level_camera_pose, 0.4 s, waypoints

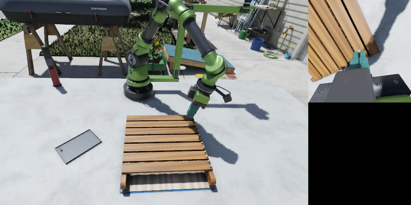R 171 440 524, -21 98 4, 22 0 98, 5. Camera 551, 3 60 80, 100 -5 0
R543610381479598504522500598005

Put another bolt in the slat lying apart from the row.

R553617388472596506520500598000
